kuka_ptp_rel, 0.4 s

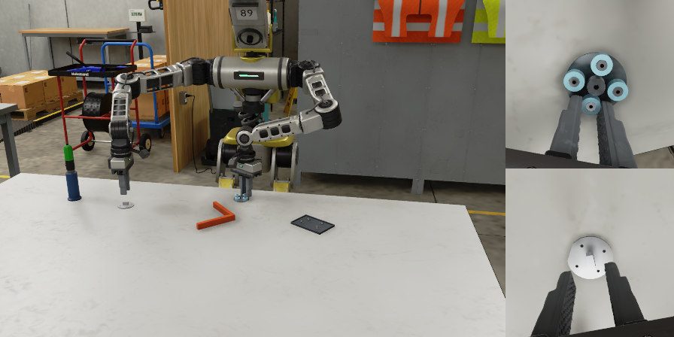R joints 84 48 -104 70 -87 71 -78, 522 -344 62, 0 -1 -100, 98 19 0, 30. L joints 72 23 -101 102 -110 76 51, 370 44 18, 0 0 -100, -52 -85 0, 17. Torso joints 398. Base. Camera 2005 431 697, -92 -20 -33, -21 98 -1

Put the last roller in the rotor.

L: PTP_REL {A1 -0.11, A2 -0.11, A3 -0.09, A4 -0.19, A5 -0.12, A6 -0.07, A7 -0.01}
L: GRIP(31.6)
